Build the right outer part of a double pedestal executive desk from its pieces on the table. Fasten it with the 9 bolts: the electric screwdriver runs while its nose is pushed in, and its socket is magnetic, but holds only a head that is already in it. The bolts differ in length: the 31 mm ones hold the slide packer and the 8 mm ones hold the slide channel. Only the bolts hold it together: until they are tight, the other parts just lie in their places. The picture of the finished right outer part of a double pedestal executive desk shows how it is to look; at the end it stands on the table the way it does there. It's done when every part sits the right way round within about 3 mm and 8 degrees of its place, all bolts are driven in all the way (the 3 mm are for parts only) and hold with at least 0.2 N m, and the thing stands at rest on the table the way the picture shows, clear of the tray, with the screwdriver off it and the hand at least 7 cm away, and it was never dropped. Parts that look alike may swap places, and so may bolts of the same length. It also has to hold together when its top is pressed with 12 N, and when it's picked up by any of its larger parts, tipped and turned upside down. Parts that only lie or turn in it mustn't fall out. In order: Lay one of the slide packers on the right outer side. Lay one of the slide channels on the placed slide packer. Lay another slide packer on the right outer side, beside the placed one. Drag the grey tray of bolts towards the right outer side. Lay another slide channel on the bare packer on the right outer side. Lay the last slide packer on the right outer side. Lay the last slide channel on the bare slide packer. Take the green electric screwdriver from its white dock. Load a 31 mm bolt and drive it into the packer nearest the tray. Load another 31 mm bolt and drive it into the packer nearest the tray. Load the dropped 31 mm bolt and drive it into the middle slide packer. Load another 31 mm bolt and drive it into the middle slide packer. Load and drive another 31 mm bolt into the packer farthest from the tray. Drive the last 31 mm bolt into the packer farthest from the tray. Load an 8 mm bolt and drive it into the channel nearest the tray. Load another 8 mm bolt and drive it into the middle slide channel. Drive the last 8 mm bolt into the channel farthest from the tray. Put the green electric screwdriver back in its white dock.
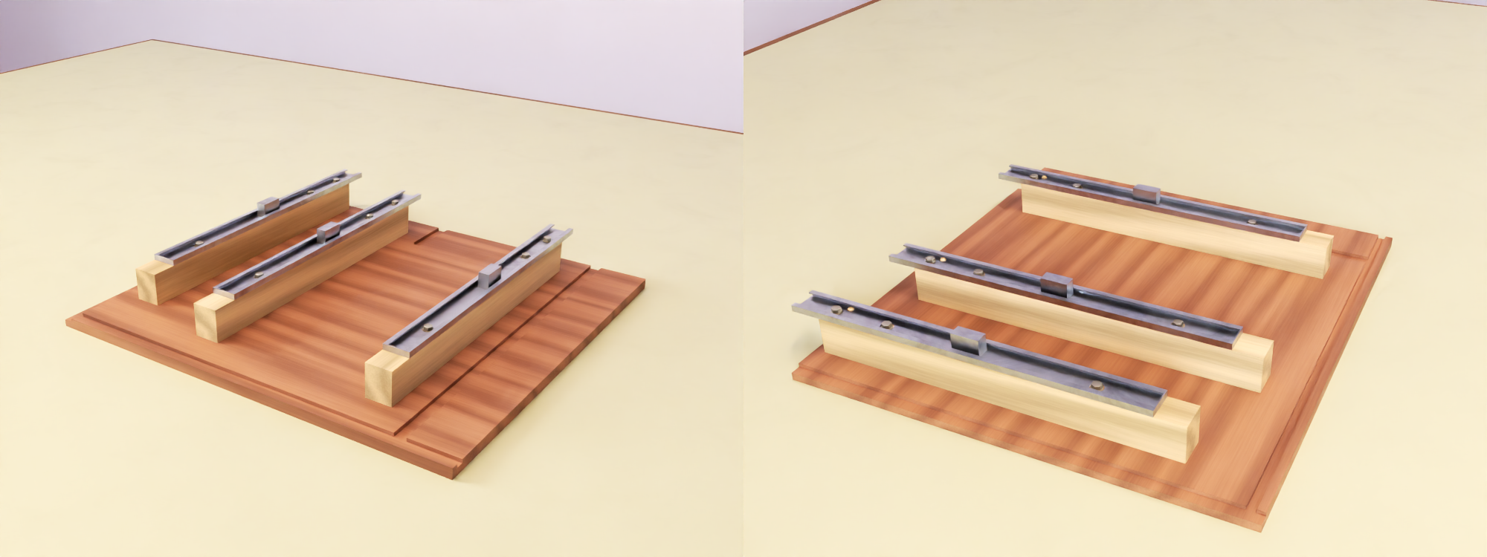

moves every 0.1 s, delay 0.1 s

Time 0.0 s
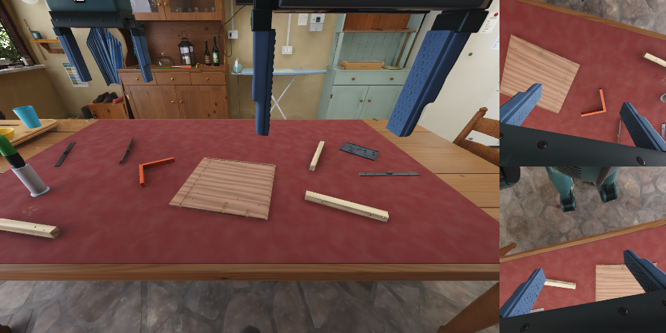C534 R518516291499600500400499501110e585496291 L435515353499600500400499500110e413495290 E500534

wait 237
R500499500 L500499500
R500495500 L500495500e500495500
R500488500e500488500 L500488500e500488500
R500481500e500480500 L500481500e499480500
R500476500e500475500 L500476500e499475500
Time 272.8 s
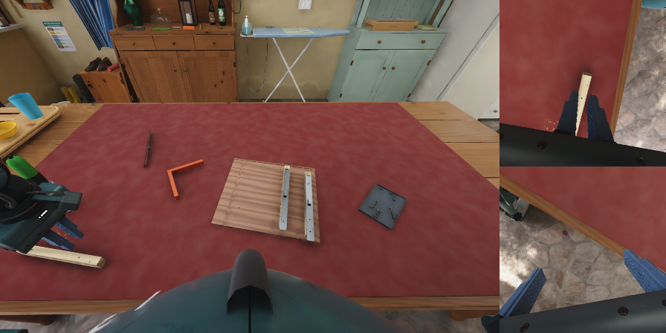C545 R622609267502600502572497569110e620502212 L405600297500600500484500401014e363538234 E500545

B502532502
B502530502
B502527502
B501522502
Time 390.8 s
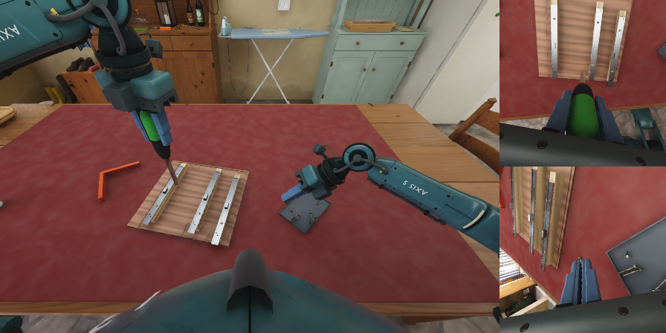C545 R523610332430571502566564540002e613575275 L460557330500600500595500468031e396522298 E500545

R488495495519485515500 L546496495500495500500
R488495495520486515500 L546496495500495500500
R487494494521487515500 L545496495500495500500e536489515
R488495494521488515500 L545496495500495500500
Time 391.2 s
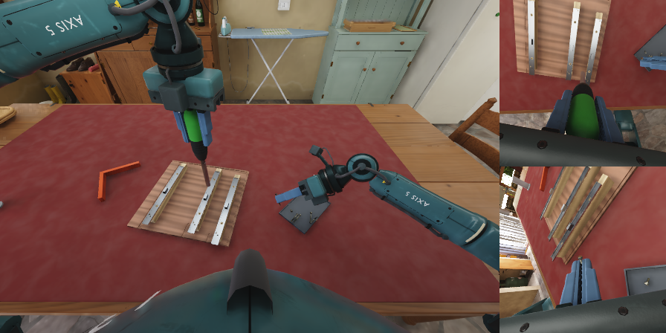C545 R517607330415553503539559571002e612581270 L480556327500600500597500475031e412518306 E500545

R488496494522489515500 L545497494500496499500
R488495495523490515500 L544498495500496499500
R488495495523492515500 L539500496500496500500
R488496494523493515500 L531503496501497500500
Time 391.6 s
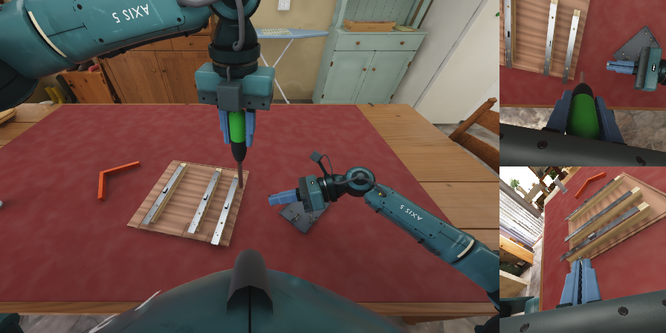C545 R512605327405531502514536592002e607589264 L500555325500600500598500481031e429515310 E500545

R489496494523495514500 L521507497501498499500
R491496495520496512500 L511509498
R493497496515497509500 L505510499500499500500
R495498498510498506500 L502507500
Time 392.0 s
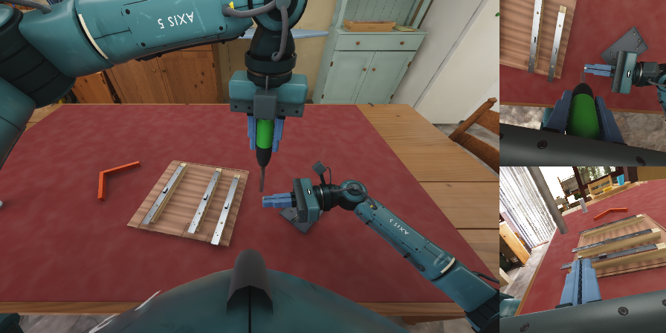C545 R507603325401512502502507600002e600597259 L508558324501600500599500484031e434516311 E500545

R497499499506499504500 L500504500
R499500499
hold
hold
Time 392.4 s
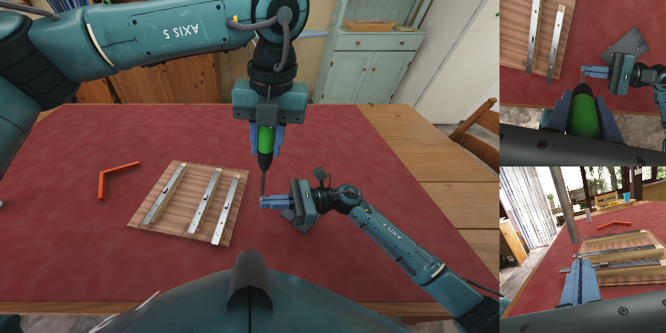C545 R506603324400507501501500600002e599598259 L508560324500600501599500485031e434516311 E500545

hold
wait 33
L500503500
L500509500
L499510500
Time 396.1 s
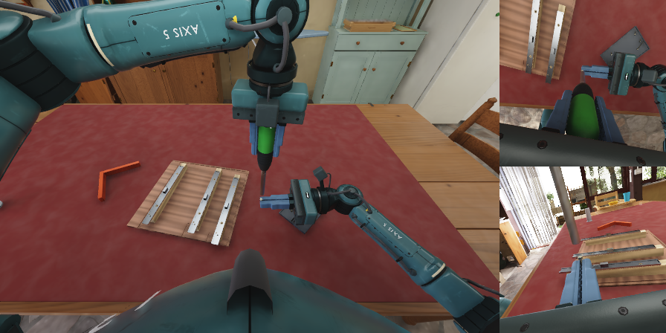C545 R506603324400507501501500600002e599598259 L508561324500600501599500484031e434517312 E500545

L499507500
R500499500 L499504500
hold
hold
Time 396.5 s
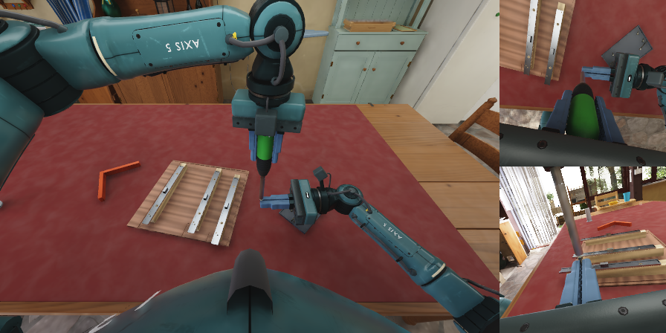C545 R506603324400507501501500600002e599598259 L507564324500600501599500485031e433519312 E500545

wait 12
L501500499
L501501499
L500502500
L500501500500502500500
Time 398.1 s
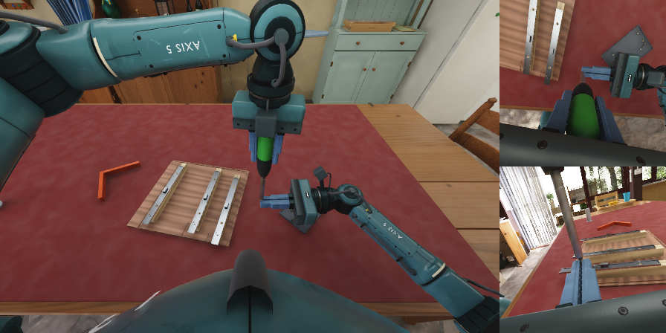C545 R506603324400507501501500600002e599598259 L508565324500600501599500485031e434519312 E500545

L500501500500507500500
L500501500500511500500
L500501500500512500500
L500501500500512500500
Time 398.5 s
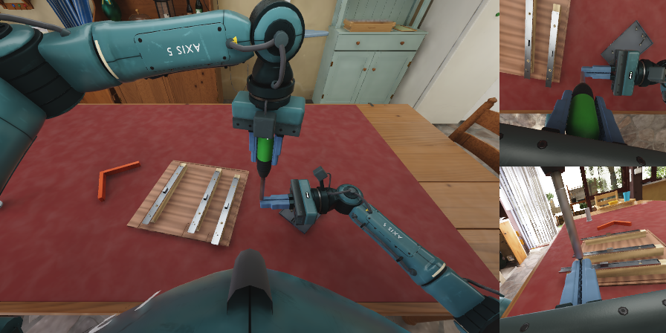C545 R506603324400507501501500600002e599598259 L508565324500600500596500473031e434520312 E500545

L501501500500513500500
L501501500500513500500
L501501500500512500500
L500501500500512500500
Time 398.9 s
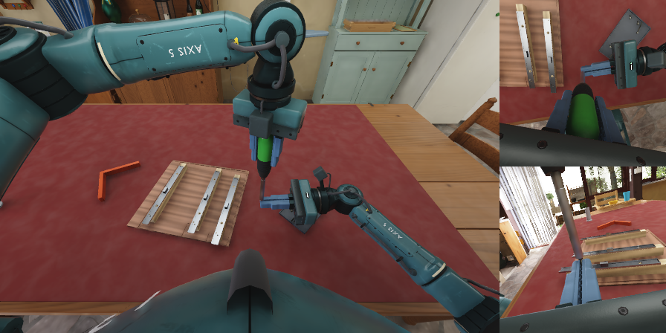C545 R506603324400507501501500600002e599598259 L508565324500600500589500455031e434520312 E500545

L500500500500512500500
L500500500500512500500
L500500500500512500500
L500501500500513500500
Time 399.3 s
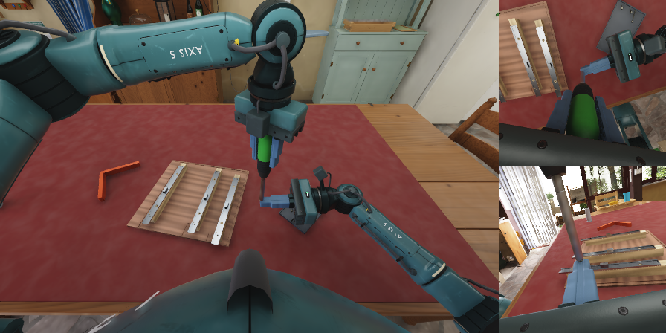C545 R506603324400507501501500600000e599598259 L508565324500600500579500439031e434521313 E500545

L500501500500513500500
L500500499500512500500
L500500499500512500500
L500501500500512500500
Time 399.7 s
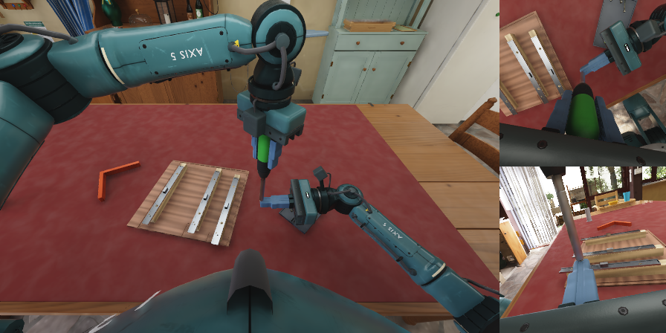C545 R506603324400507501501500600000e599598259 L508566324500600500566500425031e434522313 E500545

L500501500500512500500
L500501500500512499500
L500501500500512499500
L500500500500512500500
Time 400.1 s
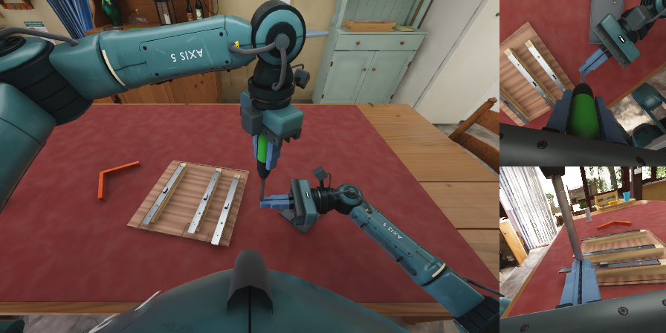C545 R506603324400507501501500600002e599598259 L508566324500600500550500414031e434523313 E500545

L501501500500512500500
L501501500500508500500
L500501500500496500500
L500500500500485499500
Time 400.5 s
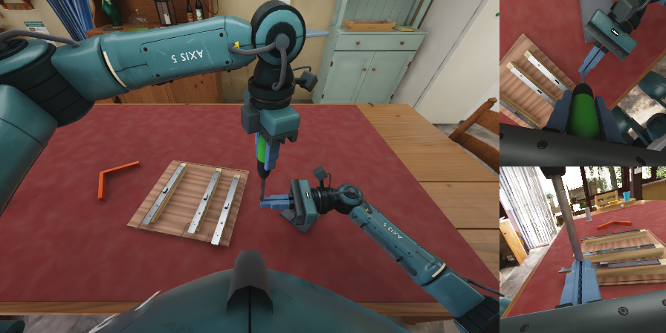C545 R506603324400507501501500600002e599598259 L508566324499600500539500408031e435523313 E500545

L500500500500482500500
L500501500500485500500
L500501500500492500500
hold
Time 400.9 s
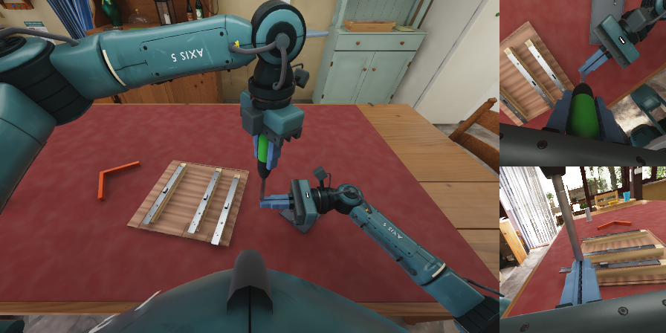C545 R506603324400507501501500600002e599598259 L508566324500600500559500419031e434522313 E500545

hold
hold
Le500505501
hold
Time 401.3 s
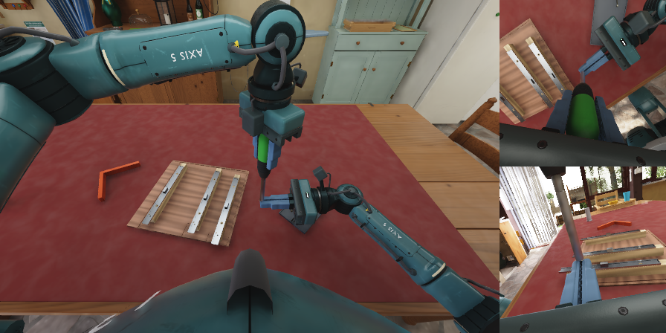C545 R506603324400507501501500600002e599598259 L508566324500600500559500420031e434523313 E500545

hold
hold
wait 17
L500500500500498500500
L500500500500494500500
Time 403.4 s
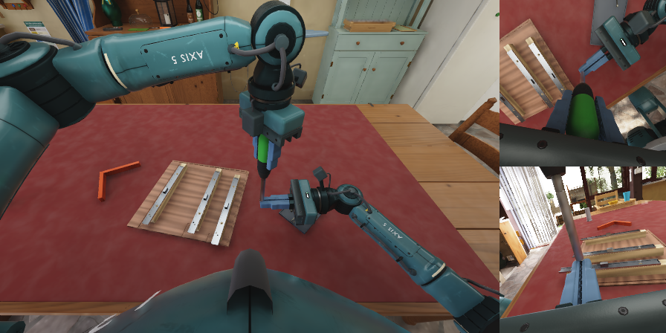C545 R506603324400507501501500600002e599598259 L508566324500600500560500420031e434524313 E500545

L500501500500490500500
L500501500500488500500
L500500500500487500500
L500500500500487500500
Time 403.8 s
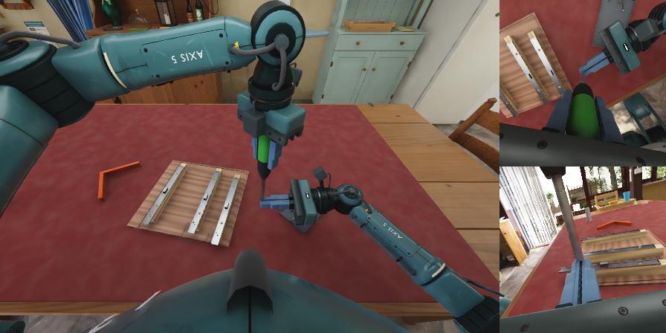C545 R506603324400507501501500600002e599598259 L508566324500600500571500430031e434523313 E500545

L499501500500488500500
L499501499500488500500
L500501499500488500500
L500500500500488500500
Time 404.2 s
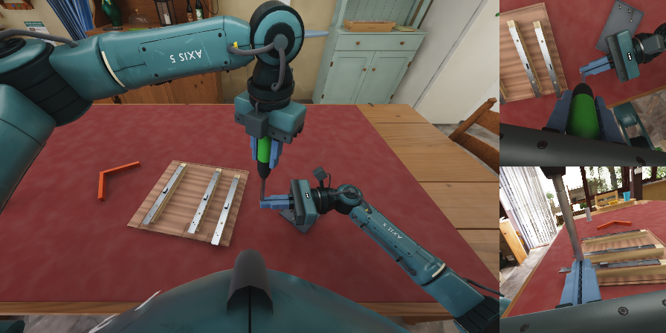C545 R506603324400507501501500600002e599598259 L508566324500600500583500445031e434523313 E500545

L500500500500488500500
L500501500500487500500
L500501500500487500500
L500500500499488500500
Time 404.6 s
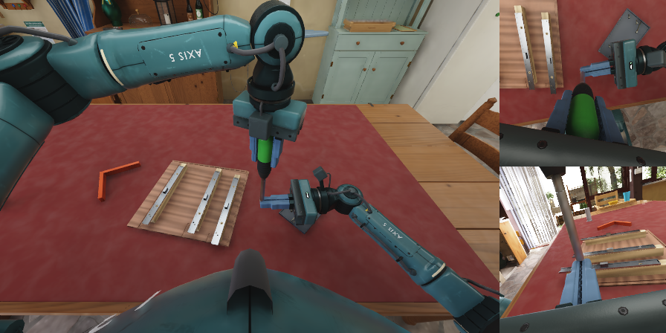C545 R506603324400507501501500600002e599598259 L508566324500600501593500462031e434522313 E500545

L500500500499488500500
L500501499500488500500
L500501499500488500500
L500501500500488500500
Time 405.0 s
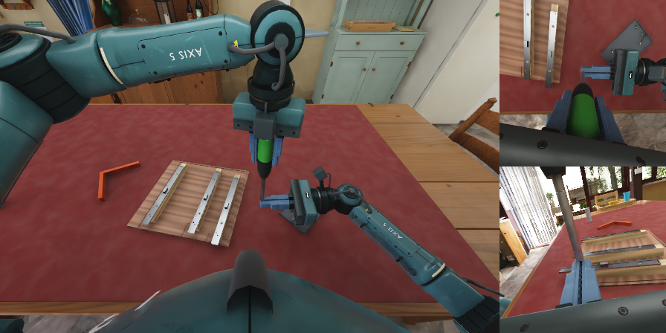C545 R506603324400507501501500600002e599598259 L508566324500600500598500480031e434521313 E500545

L500500500500488500500
L500500500500487500500
L500501500500487500500
L500501500500488500500
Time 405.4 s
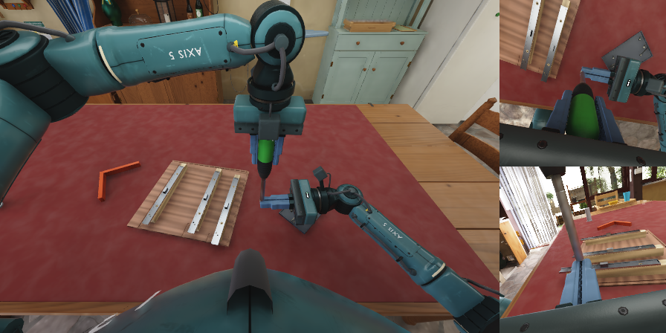C545 R506603324400507501501500600002e599598259 L508566324501600501600499500031e434521312 E500545

L500501500500491500500
L500500500500502500500
L500500500500513500500
L500501500500518500500
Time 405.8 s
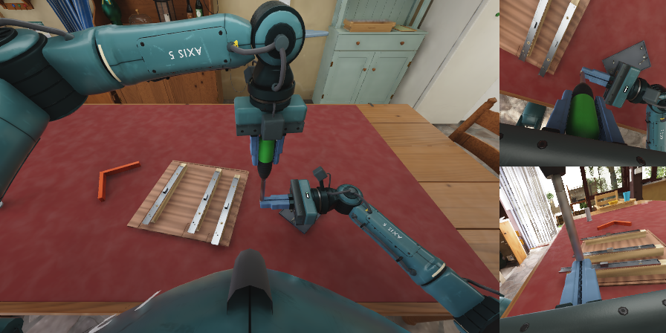C545 R506603324400507501501500600002e599598259 L508566324500600501600500504031e434521312 E500545

L500501500500517500500
L500501500500510500500
hold
hold
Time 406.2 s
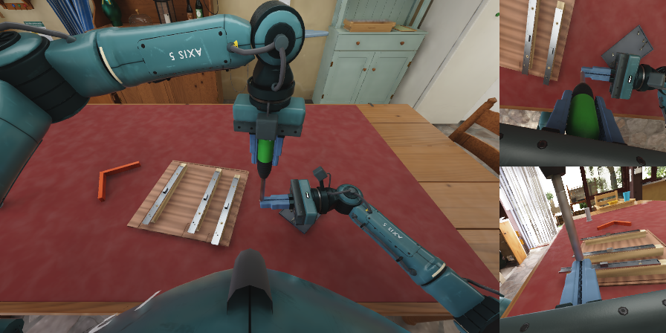C545 R506603324400507501501500600002e599598259 L508566324500600500599500484031e434521313 E500545

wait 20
R500499500500500500514
R500500500500500500508
hold
hold
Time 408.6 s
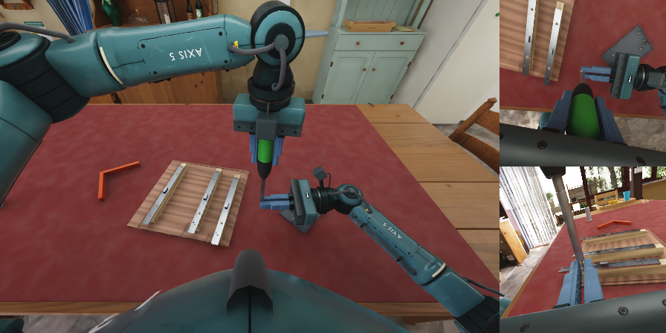C545 R506603324400507501501500600010e599598259 L508566324500600501599500484031e434521313 E500545

hold
hold
hold
hold
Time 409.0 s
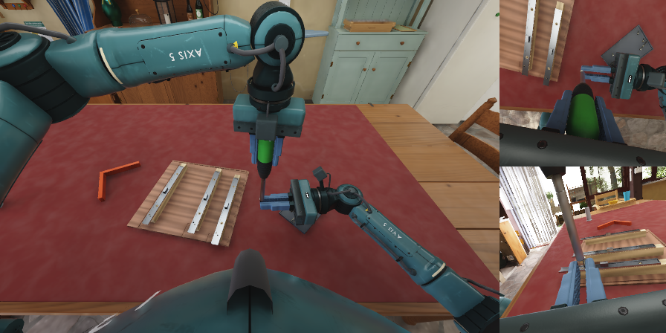C545 R506603324400507501501500600010e599598259 L508566324501600501599500484031e434521313 E500545

hold
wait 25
R502499500
R506499500 L499500500
R511499500499500499500 L497501504
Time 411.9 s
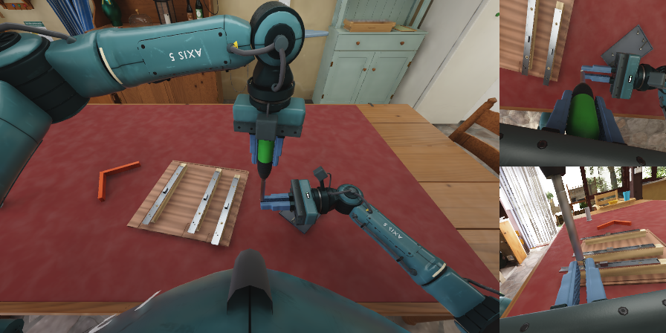C545 R507603324400507501501500600010e599598258 L508566324501600501599499484031e434521312 E500545

R515500500496501497500 L493502510
R517501500492501494500 L488502518
R518504501488502491505 L483502524
R516505501484503487500 L479504529
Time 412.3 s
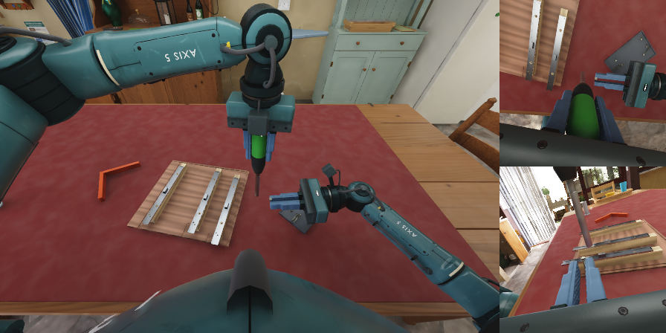C545 R515604325401516502504511599011e606593258 L503567331500600500599500484031e430523312 E500545

R514506502481505484503 L476505533499500501500
R514507502479507482500 L476506534
R514508502478508481500 L477508533
R514508502479510481500 L480510529
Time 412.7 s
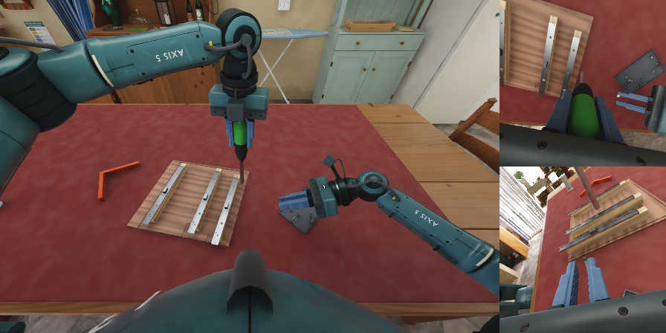C545 R521607326409542502520538590014e614582263 L493571346500600499599500484031e426526312 E500545

R515507502479512481500 L483511524
R515506502480514481500 L488512516
R515506502481515481500 L493511509500500500500
R515507502483516482500 L497508504
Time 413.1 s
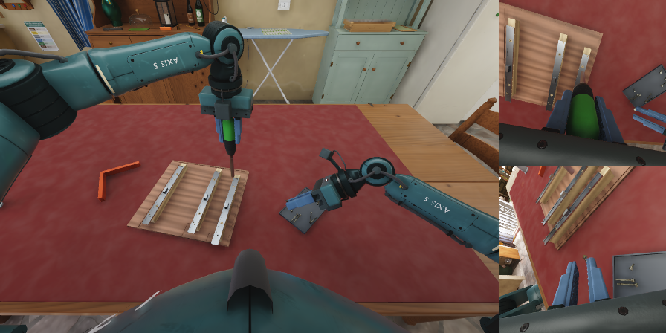C545 R528610327426567503550553569014e618574268 L487576354500600499599500484031e425528312 E500545

R515507502484517482500 L500505501
R516507502485518481500
R515507502486519481500
R515507502487520481500
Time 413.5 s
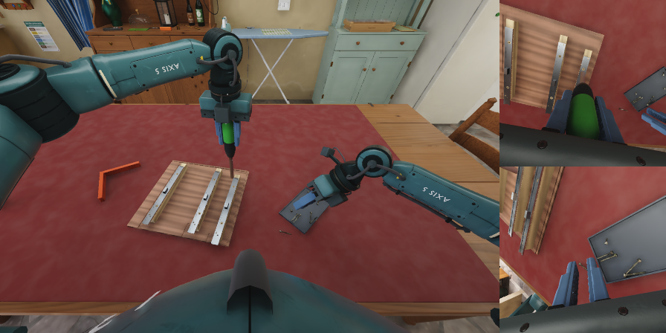C545 R535613328448585503579547538014e617570273 L487577354500600499599500484031e425529312 E500545

R515507502489521481500
R515508502491522481500
R514508502493522482500
R514509502494522482500
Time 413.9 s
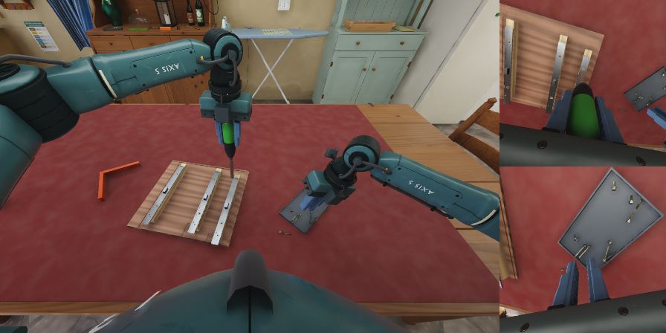C545 R541617329475597503597525503014e613569279 L487577354500600499599500484031e425529312 E500545

R512510501496521483500
R510511501497518486500
R507512500498513489500
R504512500499508493500
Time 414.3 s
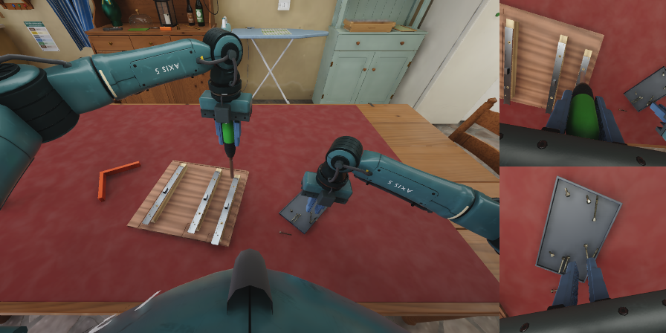C545 R546621329497600501597503476014e609570284 L487577354500600499599500484031e425529312 E500545

R502512500500504496500
R501509499500502498500
R500506500
hold
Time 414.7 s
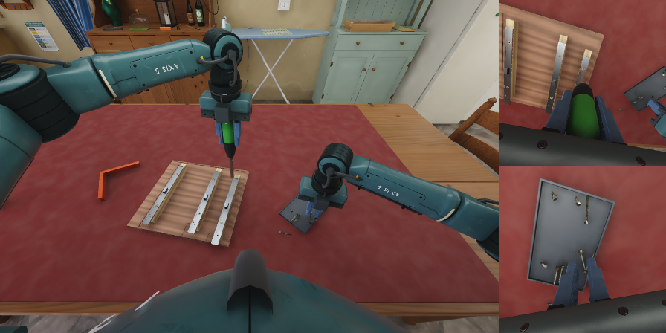C545 R547625329501600501596500471014e607571284 L487577354500600499599500484031e425529312 E500545

hold
hold
R500500499
hold
hold
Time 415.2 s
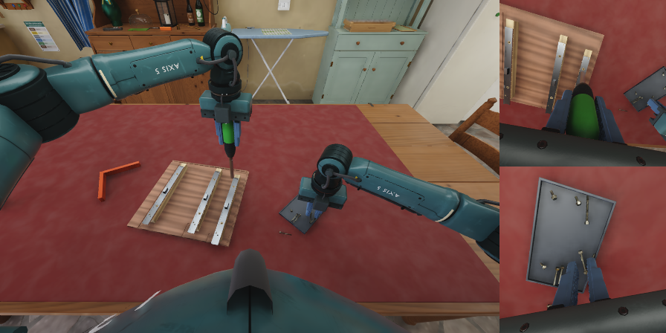C545 R547626329501600501596500472014e607572284 L487577354500600499599500484031e425529312 E500545

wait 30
R500498500 L500498500
R500496500 L500495500
R500490500 L499489500
R501483500 L498484499
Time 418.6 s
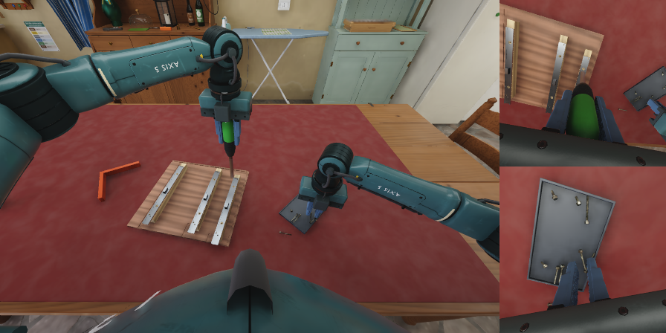C545 R546624329500600501596500471014e608571284 L487575354500600499599500484031e425528312 E500545

R503475500 L494482497
R505469499 L488482494
R511464499 L477486491
R516462499 L468490488
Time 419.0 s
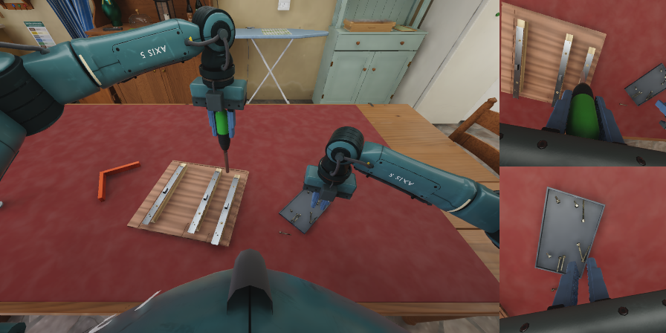C545 R549610329500600502596500471014e610566285 L481568352500600499599500484031e419525310 E500545

R522462499 L463494485
R527463499e518474491 L460497483
R531465498 L458498483500500500500
R532467498 L457498483
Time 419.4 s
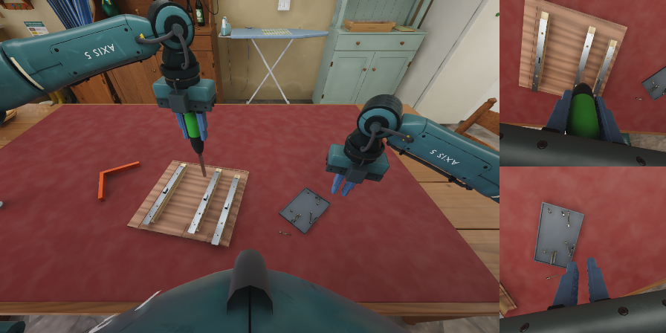C545 R561594328500600502596500471014e618556281 L463567345500600499599500484031e402526303 E500545

R533469498 L457498483
R534471498 L458498482
R531475498e514479484 L458498482
R526479498 L458498484
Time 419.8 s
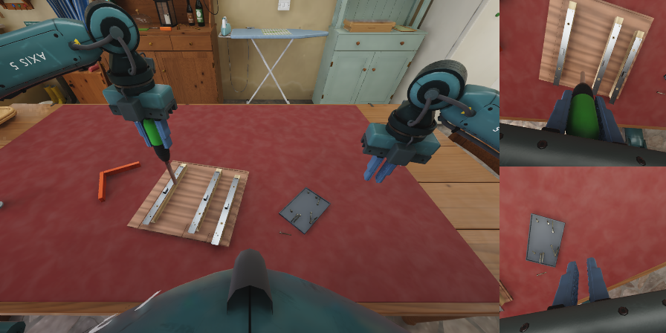C545 R575581327500600501596500471014e624547274 L444566337500600499599500484031e387528291 E500545

R518484499e507487490 L458498484500500500500
R511490499 L459497483
R506495499 L463498484
L468499487
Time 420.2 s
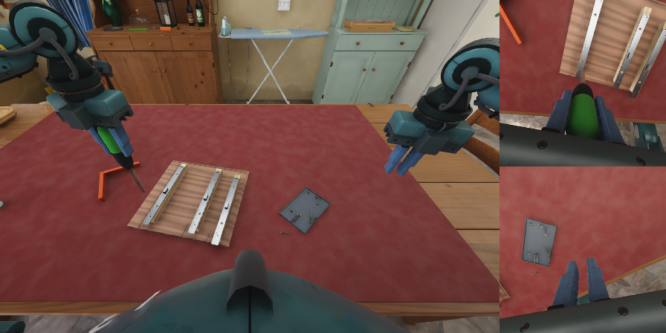C545 R581576327501600501596500471014e626544271 L427566330500600500599500484031e376530277 E500545

L476498491
L485498494500500500500
L493499497
hold
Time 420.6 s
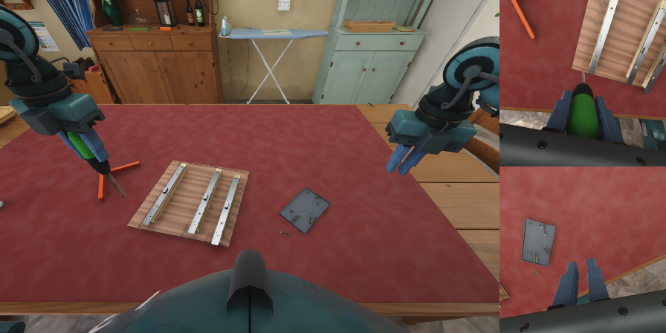C545 R581576327501600501596500471014e626544271 L419566327500600500599500484031e373531271 E500545

hold
hold
L500499500
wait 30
R498503500
R494508500
R489514501
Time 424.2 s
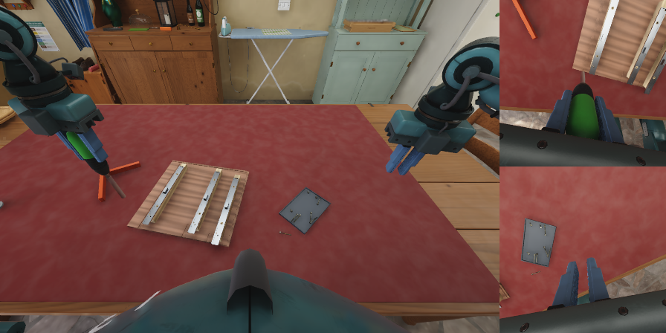C545 R580577327501600501596500471014e626544271 L419566327500600499599500484031e373531271 E500545

R485519501
R481524501
R477528501
R475531502
